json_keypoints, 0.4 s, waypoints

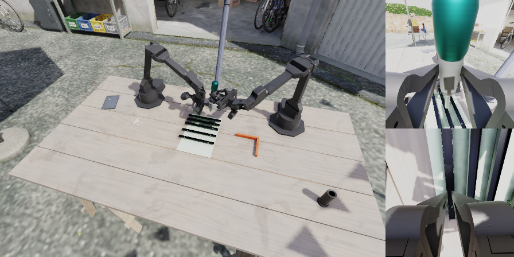R 157 -67 807, 0 0 -100, 100 -1 0, 7. L 213 27 1020, -40 -90 -16, -91 41 -1, 29. Camera 1066 196 1683, -64 -22 -73, -29 96 -3
{"right": {"points": [157.5, -67.1, 926.8, 144.1, -67.3, 806.8, 170.9, -67.5, 806.8]}, "left": {"points": [262.0, 134.7, 1038.5, 191.1, 36.6, 1019.5, 235.8, 16.5, 1020.0]}}

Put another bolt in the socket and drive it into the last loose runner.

{"right": {"points": [157.2, -66.1, 922.3, 143.9, -66.0, 802.3, 170.6, -66.2, 802.3]}, "left": {"points": [211.0, 141.2, 987.1, 149.2, 40.5, 958.8, 185.3, 25.8, 958.9]}}
